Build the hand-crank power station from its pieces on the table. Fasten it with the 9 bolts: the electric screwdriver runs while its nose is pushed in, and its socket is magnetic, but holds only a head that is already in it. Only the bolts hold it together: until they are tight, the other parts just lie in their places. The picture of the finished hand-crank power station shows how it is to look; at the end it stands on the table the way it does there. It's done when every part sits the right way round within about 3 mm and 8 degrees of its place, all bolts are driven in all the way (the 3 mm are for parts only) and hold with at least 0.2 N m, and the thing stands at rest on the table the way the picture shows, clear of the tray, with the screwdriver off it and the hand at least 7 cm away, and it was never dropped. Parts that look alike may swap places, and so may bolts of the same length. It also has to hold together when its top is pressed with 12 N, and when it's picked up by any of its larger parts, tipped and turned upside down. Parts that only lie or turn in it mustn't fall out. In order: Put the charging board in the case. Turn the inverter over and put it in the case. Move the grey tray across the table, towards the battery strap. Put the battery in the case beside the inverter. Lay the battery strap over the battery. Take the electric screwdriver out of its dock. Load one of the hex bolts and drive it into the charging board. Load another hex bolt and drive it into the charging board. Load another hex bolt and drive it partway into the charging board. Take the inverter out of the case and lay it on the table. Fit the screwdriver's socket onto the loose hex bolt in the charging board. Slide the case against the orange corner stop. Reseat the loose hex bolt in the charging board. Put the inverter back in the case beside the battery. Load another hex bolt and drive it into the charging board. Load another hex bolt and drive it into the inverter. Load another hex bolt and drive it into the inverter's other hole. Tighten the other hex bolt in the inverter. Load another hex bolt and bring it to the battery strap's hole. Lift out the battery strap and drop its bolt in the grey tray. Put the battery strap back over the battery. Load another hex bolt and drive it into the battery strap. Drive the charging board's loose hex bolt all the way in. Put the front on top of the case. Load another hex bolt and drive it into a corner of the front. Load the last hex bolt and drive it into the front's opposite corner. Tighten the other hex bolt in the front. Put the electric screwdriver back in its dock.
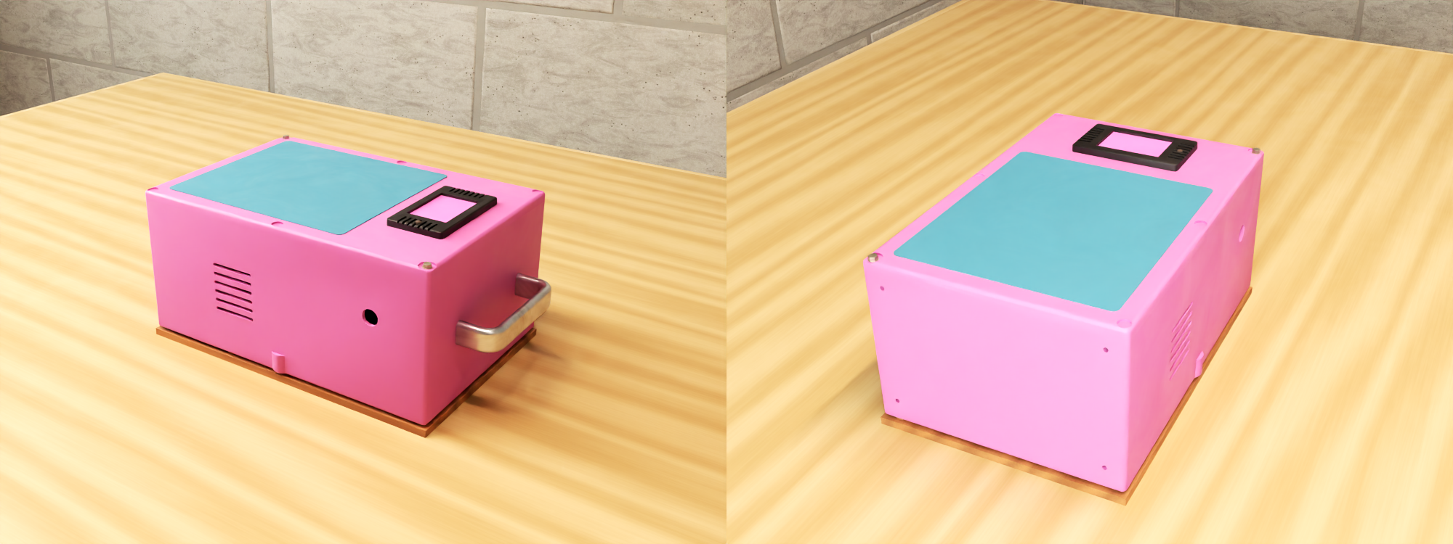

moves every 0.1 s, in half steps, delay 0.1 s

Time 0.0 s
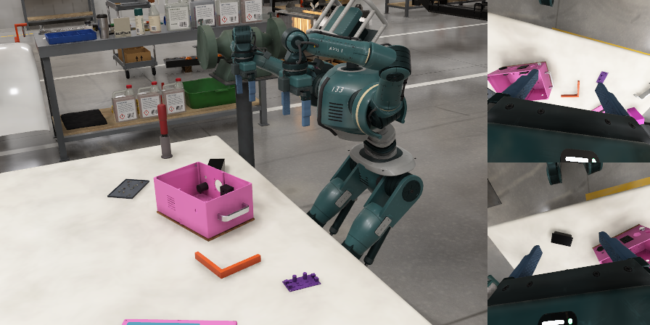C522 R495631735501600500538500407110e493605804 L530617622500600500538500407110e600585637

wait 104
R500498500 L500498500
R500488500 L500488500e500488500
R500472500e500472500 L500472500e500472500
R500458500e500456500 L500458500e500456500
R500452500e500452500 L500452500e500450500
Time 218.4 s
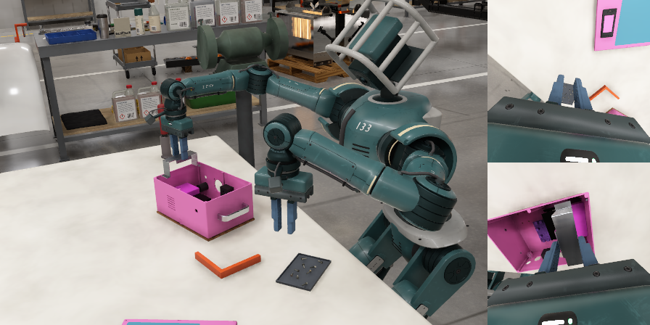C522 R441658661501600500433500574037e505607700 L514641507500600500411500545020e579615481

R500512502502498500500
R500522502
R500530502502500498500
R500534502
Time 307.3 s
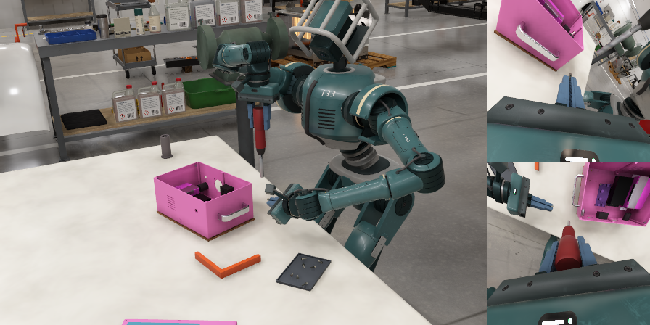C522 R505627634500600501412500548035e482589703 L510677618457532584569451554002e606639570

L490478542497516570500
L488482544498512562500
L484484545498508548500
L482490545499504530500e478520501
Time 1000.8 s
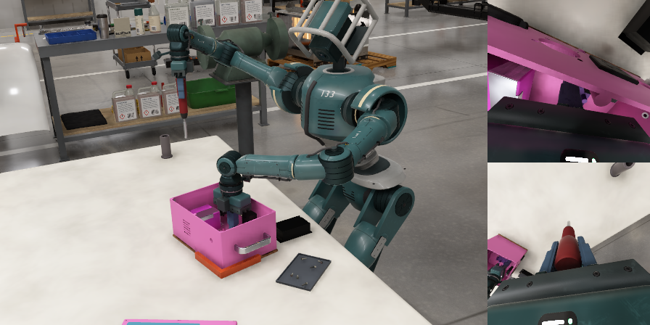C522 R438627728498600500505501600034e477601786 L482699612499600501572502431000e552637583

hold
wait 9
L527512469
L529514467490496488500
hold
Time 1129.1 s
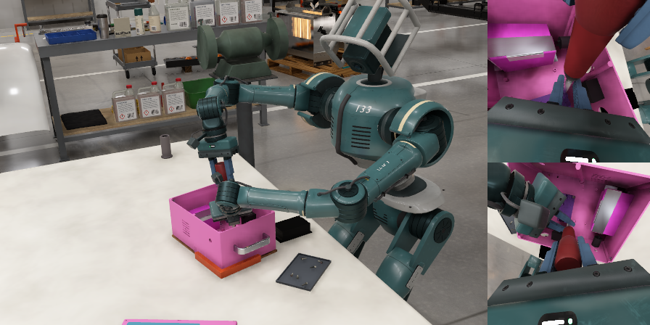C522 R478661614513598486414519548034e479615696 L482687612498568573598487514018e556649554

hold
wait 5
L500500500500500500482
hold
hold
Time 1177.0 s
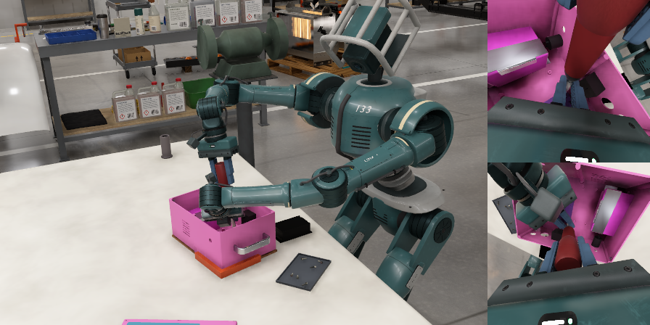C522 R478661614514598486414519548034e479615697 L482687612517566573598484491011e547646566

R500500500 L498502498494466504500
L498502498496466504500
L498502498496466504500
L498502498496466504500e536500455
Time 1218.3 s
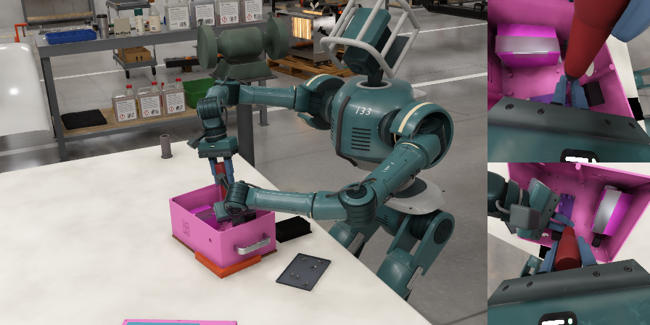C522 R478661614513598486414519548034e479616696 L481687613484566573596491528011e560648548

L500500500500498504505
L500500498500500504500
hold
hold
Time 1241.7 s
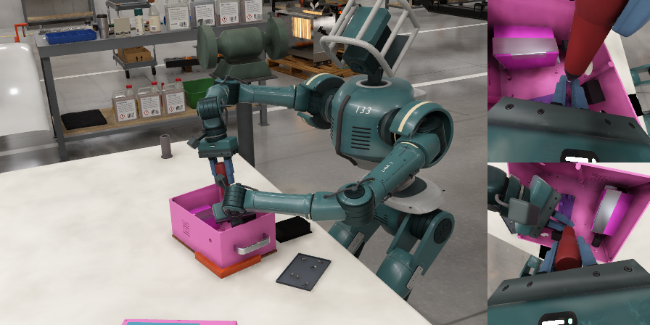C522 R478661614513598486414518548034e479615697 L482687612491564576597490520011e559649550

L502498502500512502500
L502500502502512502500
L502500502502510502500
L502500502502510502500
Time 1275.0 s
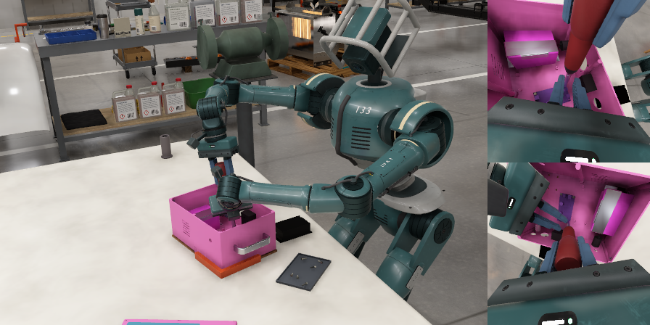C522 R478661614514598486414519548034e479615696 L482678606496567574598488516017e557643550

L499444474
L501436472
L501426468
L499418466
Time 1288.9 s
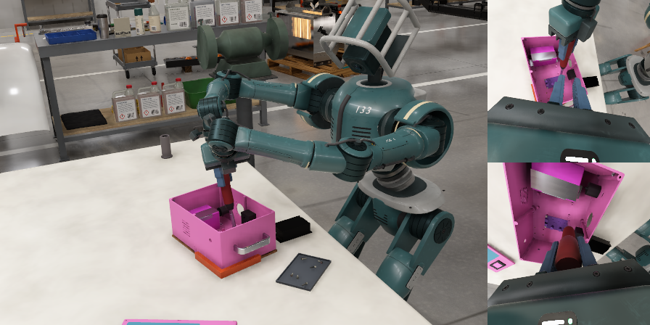C522 R478661614513598489543505590034e480609695 L483637585499568573598487514017e555620549

hold
R502506500
R502506500
hold
R502508502
hold
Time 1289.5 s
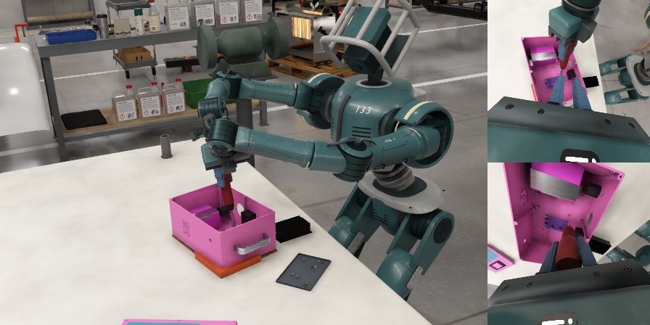C522 R478661614513599489543504590034e480609695 L483637585499568573598487514017e555620549

hold
hold
hold
hold
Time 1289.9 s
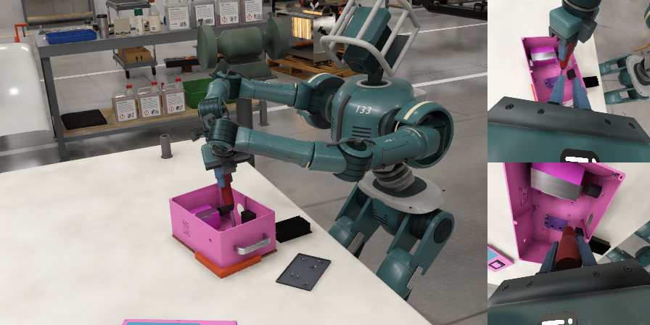C522 R478662614513599489542505590034e480610695 L483637585499568573598487514017e555620549

hold
Re496524496
hold
hold
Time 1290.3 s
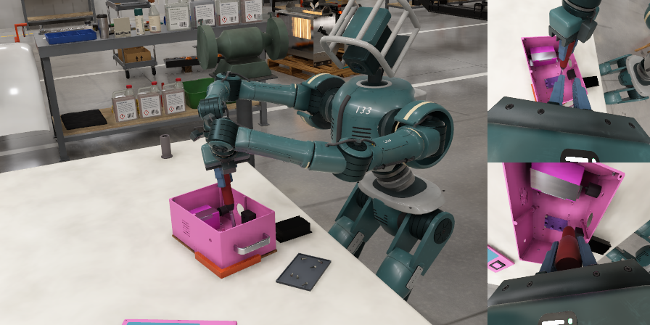C522 R478662614513599489543505590034e480611695 L483637585499568573598487514017e555620549

hold
hold
R502508500
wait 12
Re496520498
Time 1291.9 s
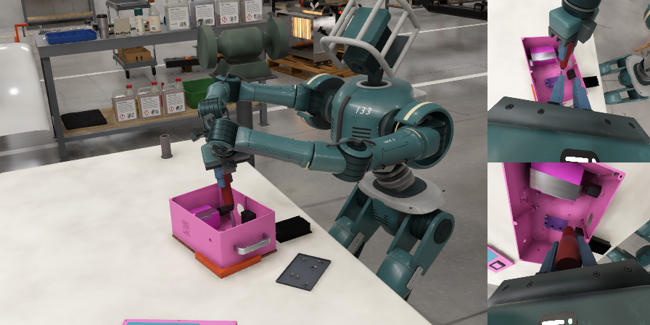C522 R478662614513599489543505590034e479612695 L483637585499568573598487514017e555620550

R500506500502498498500
R500508502500484500500
R502508502498470502500
R502508502496464504500
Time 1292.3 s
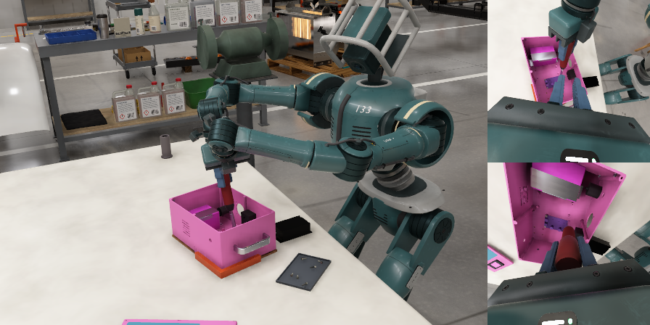C522 R478662614513599489539505592034e479615695 L483637585499568573598487514017e555619549

R502508500496462504500
R500506500496462504500
R502506500496462504500
R502508500496462504500
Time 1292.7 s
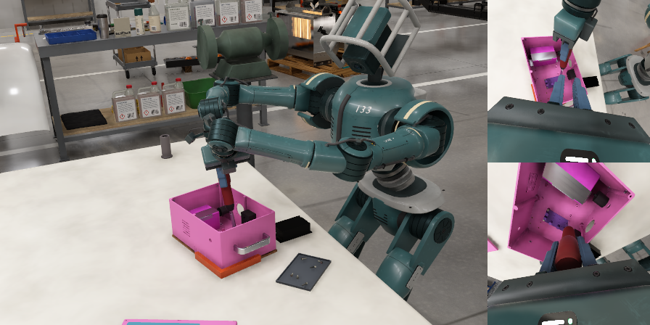C522 R478662614513598488513510599034e479616695 L483637585499568573598487514017e555619549

R502508500496462504500
R500508500496460504500
R500506500496460504500
R500508500496462504500
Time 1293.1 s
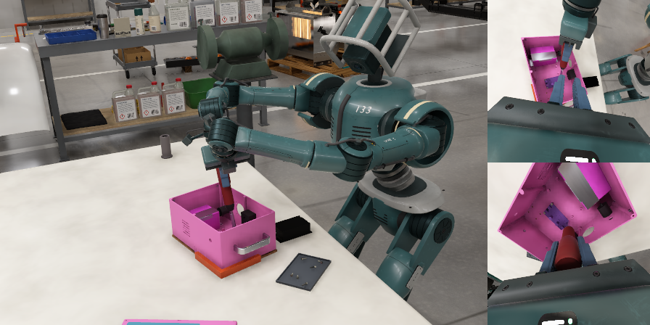C522 R478662614512598488485514598034e479617695 L483637585499568573598487514017e555619549

R502508500496466504500
R502508500498478502500
R500506500500490500500
hold
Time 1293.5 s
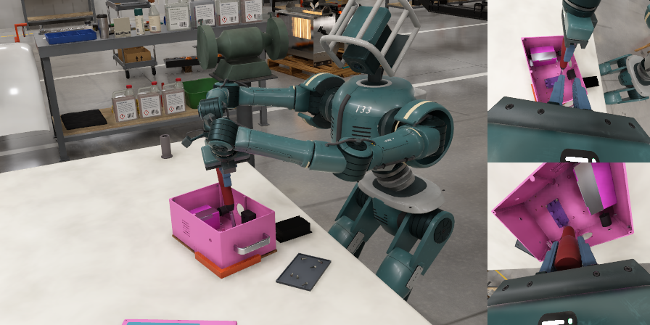C522 R478662614512598487464517592034e479618696 L483637585499568573598487514017e555619549

hold
Re498520496
hold
R502508500500494500500
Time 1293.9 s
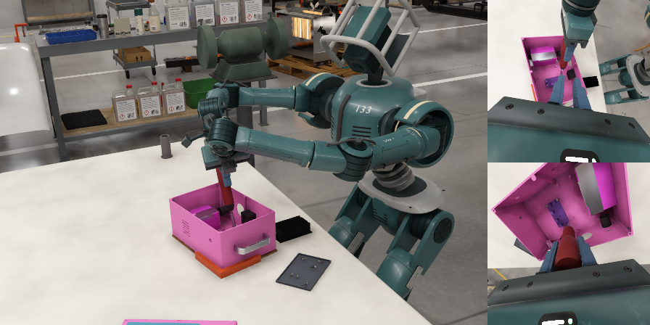C522 R478662614513598487462517591034e478619695 L483637585499568573598487514017e555619549

R502508500498482502500
R502508500496470504500
R500506500496464504500
R500506500496462504500
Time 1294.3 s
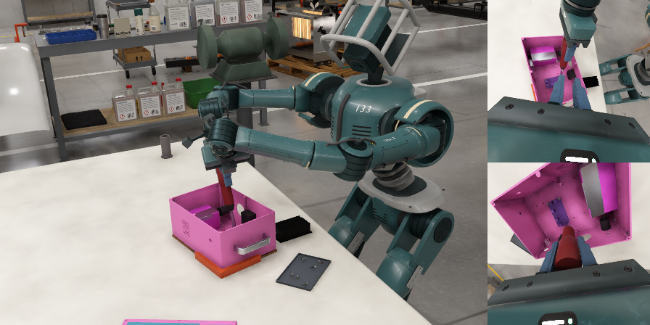C522 R478662614513598487452518586034e478620696 L483637585499568573598487514017e555619549

R500508500496464504500
R502508500496464504500
R500506500496464504500
R500506500496462504500
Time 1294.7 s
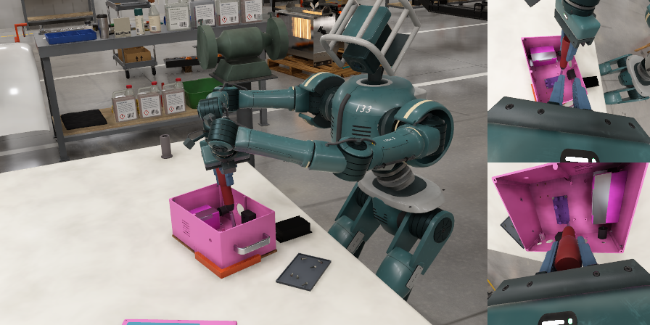C522 R478662614513598486431519570034e478621696 L483637585499568573598487514017e555619549

R500508500496464504500
R502508498496470504500
R502508498498482502500
hold
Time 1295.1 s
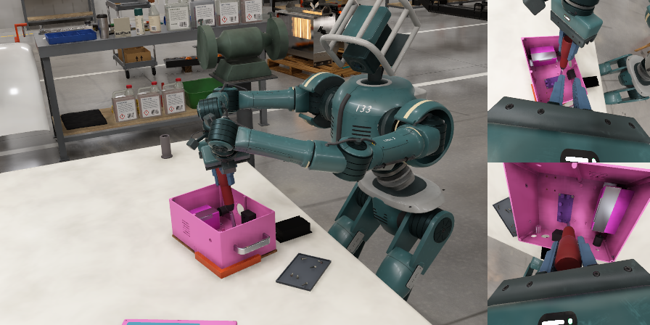C522 R479662614513598486416519550034e478622696 L483637585499568573598487514017e555619549

hold
hold
Re500516498
Le500498502
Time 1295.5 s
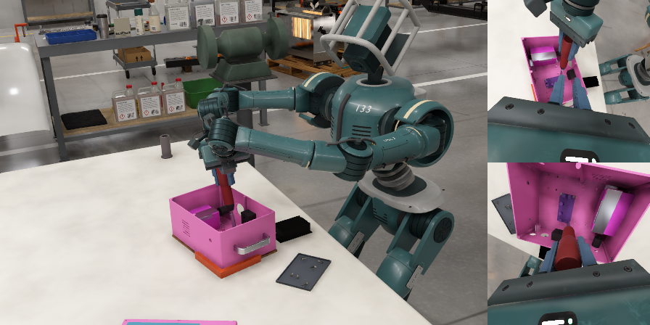C522 R479662614513598486414518548034e478622696 L483637585499568573598487514017e555619549

hold
R500504500
hold
hold
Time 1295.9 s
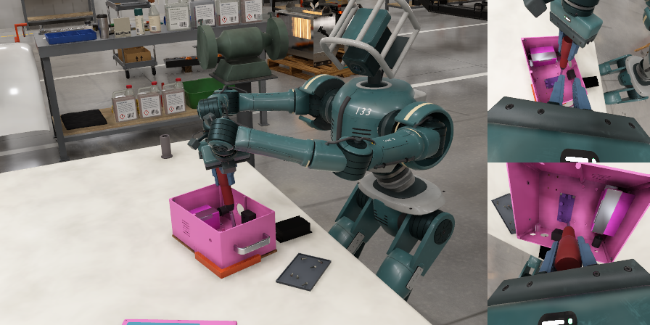C522 R479662614513598486414519548034e478624695 L483637585499568573598487514017e555619550

hold
hold
hold
hold
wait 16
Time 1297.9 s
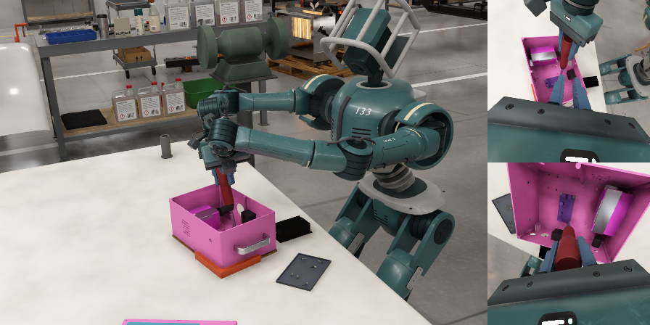C522 R479662614513598486414519547034e478624696 L483637585499568573598487514017e555619550

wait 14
R502504500
R502498500
R502496500
R502498500
hold
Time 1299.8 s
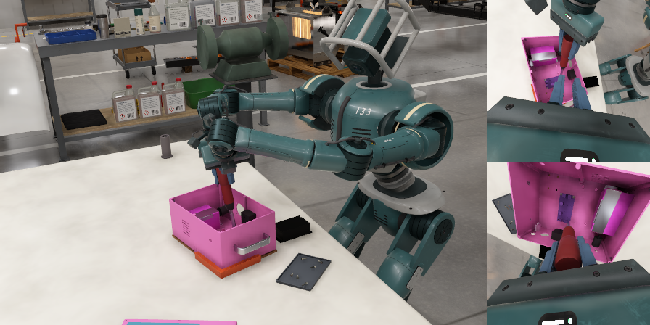C522 R479661614513598486414518548034e478623696 L482637585499568573598487514017e555619550

hold
hold
hold
hold
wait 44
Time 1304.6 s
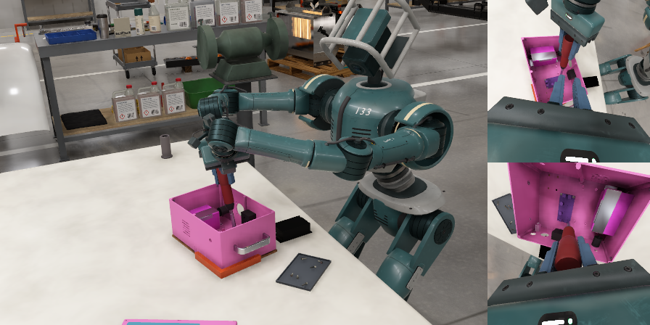C522 R479661614513598486414518548034e478623696 L482637585499568573598487514017e555619550

R500496502
R498490502
R498480504
R498466504
R498452502
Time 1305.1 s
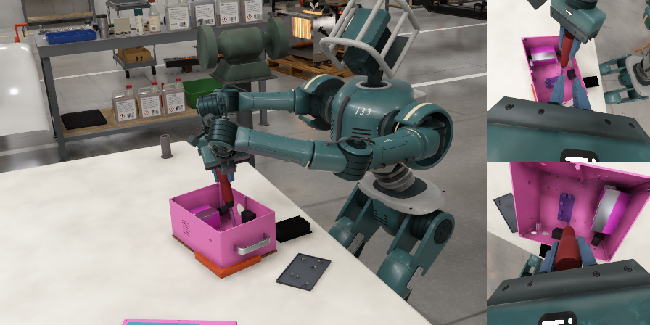C522 R478659615514598486414519547034e478623696 L482637585499568573598487514017e555619550

R498438502
R500420502
R500410504
R500408508e510442494
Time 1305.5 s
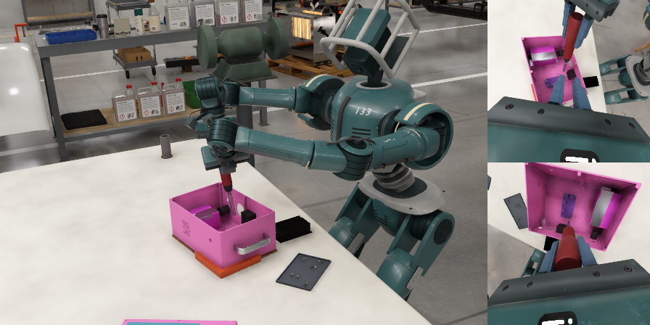C522 R478644615514598486414519547034e479617694 L482637585499568573598487514017e555619550

R499414516500500502500e512434504
R493434536502500504500e513438526
R486456558504500506500e514448549
R481478577506500506500e514466567
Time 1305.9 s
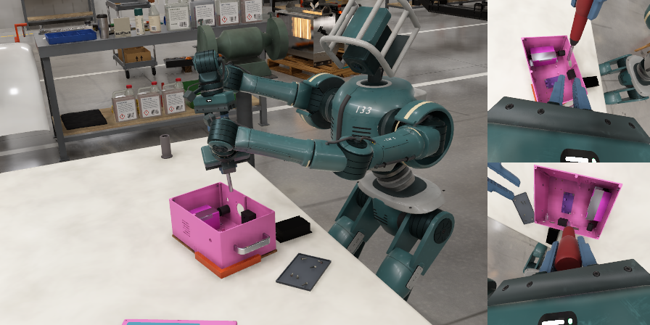C522 R477629620512598487414516548034e481604695 L483637585499568573598487514017e556618549

R481490589508502506500
R481496593508502506500e515488579
R480496595508500508500
R480496595508500508500e523490577
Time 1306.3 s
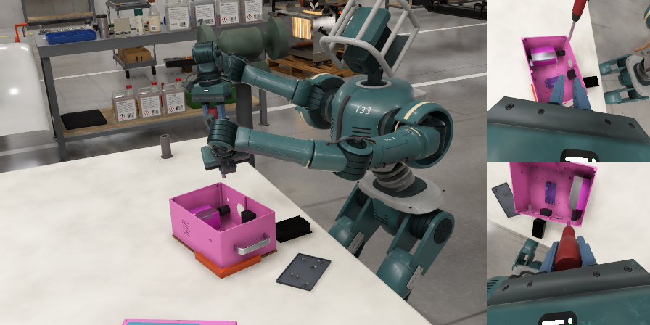C522 R473627639506599492413510549034e484599711 L482637585499568573598487514017e556619549

R481498593508500508500e525494573
R483496587506500506500
R485496576506500506500e522504555
R488494556
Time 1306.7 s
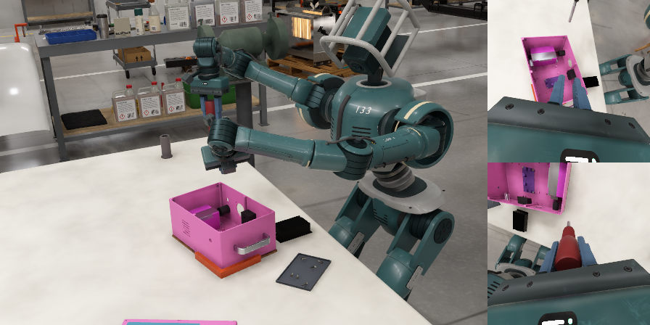C522 R469627658501600496413503549034e489599726 L482637585499568573598487514017e556619549

R493494536504500502500e515494525
R497496516502500502500
hold
hold
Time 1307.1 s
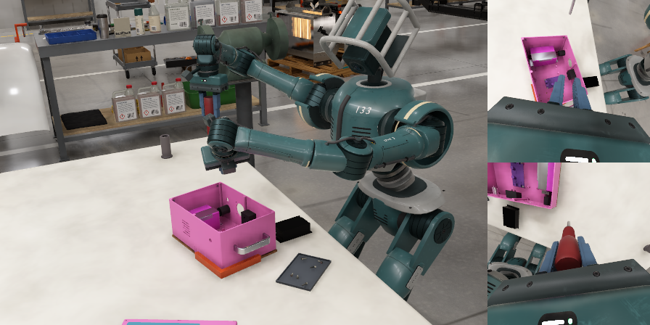C522 R468626665499600498413500549034e492599732 L482637585499568573598487514017e556619549

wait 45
B500499501
B500494505
B501487510
B501480516
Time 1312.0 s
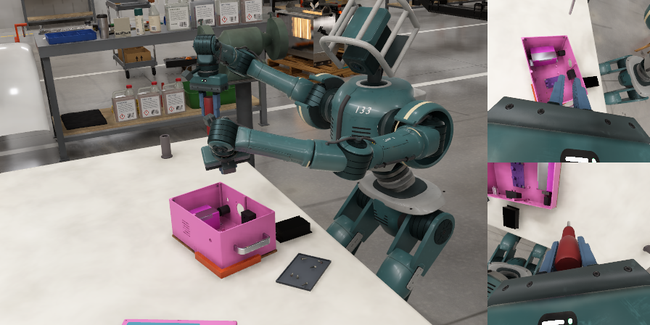C522 R467626665499600498413500549034e491599732 L483637585498568573598487515017e556619550

B501474521
B501469525
B502467527
B502467527
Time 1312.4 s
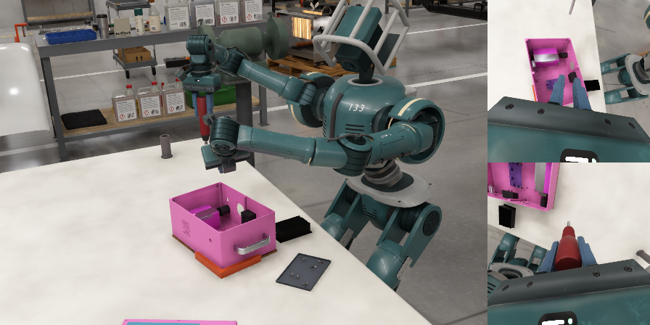C522 R461626666499600498410500544034e481599735 L481637587494568573597487520017e556619556

B502468525
B501472523
B501477519
B501483514
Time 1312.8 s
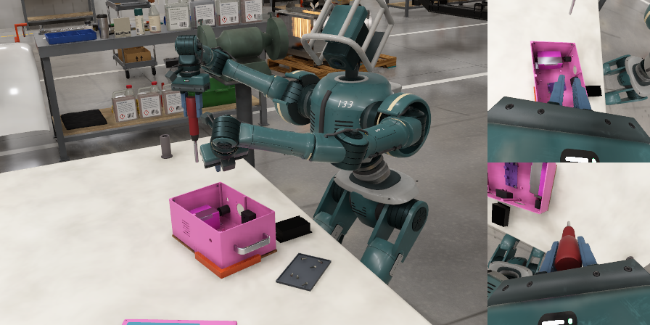C522 R453626667499600498407500537034e467599737 L478637590489568572595487528017e556619565

B501490508
hold
hold
hold
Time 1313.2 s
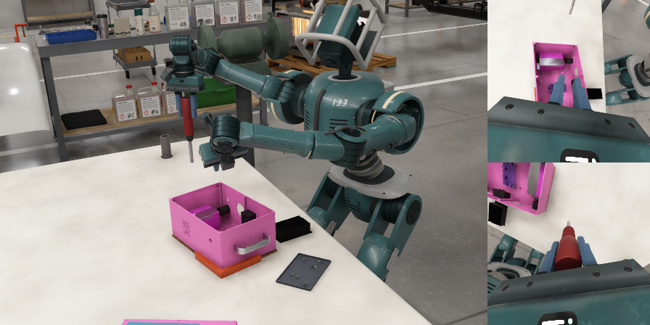C522 R450626667499600498406500534034e462599737 L477637591487568572594487530017e556619568

hold
hold
hold
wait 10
L500502504496500498493
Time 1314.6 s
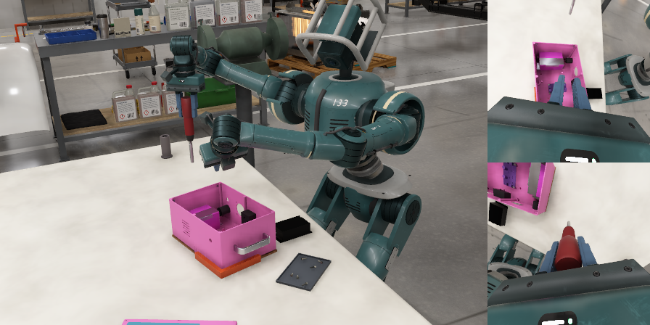C522 R450626667499600498406500534034e463599737 L478637591487568572594487530017e556619567

L502506510490500496500
L501518522478500491500
L503536534463502485500
L502554546451502480500
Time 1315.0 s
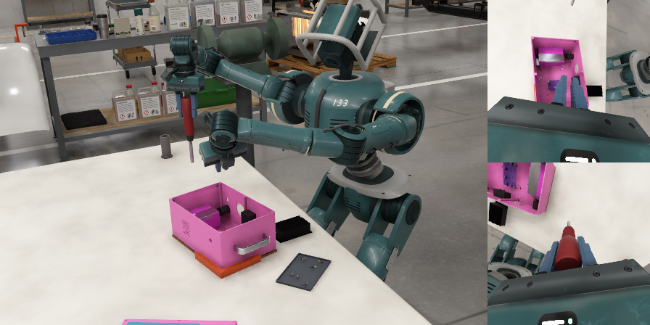C522 R450626667499600498406500534034e463599737 L478640594490577563594485532010e555617568

L502568548447500478500
L502576546447500478500
L502576542449500482500
L503570540453500484500
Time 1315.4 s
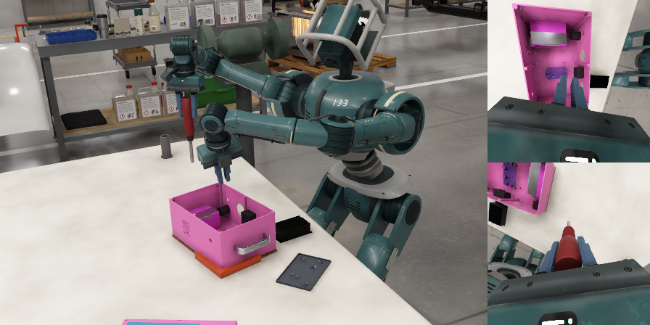C522 R450626667499600498406500534034e463599737 L478655604505595530591484537010e550614574

L503564536456500486500
L503550528464500489500
L503536520472500491500
L502520512484500495500
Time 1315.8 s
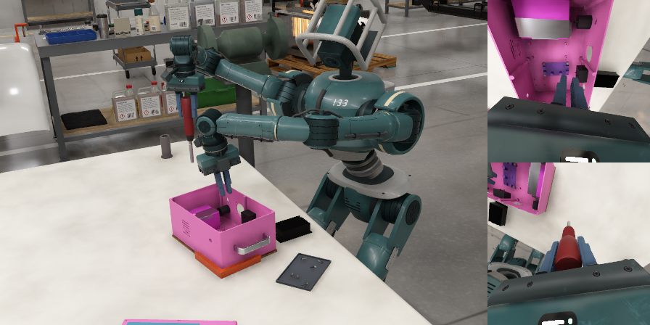C522 R450626667499600498406500534034e463599737 L479667611514599501590487541010e542613584

L502508506492500498500
hold
hold
hold
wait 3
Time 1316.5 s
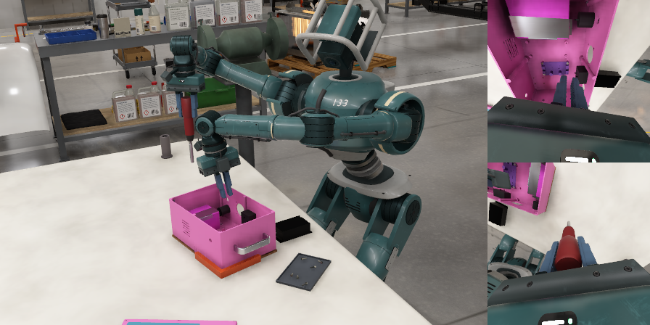C522 R450626667499600498406500534034e463599737 L479669612516599496590487542010e540613587

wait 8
L500502500
L500508500502502500500
L500516500502504498500
L502530498504506494500
L504542500506510492500
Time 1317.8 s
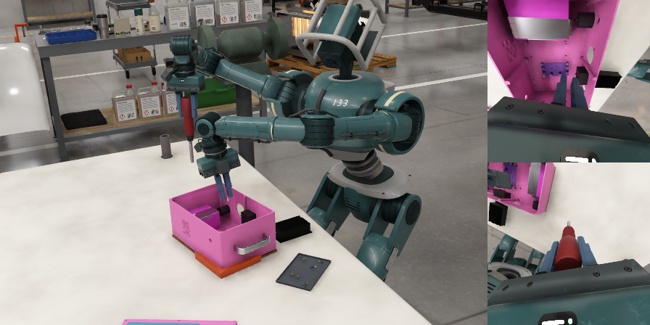C522 R450626667499600498406500534034e463599737 L479670612516599497590487541010e540614587

L504550498506514492500
L504552496506514492500
L506550496506514492500
L506546498506512494500
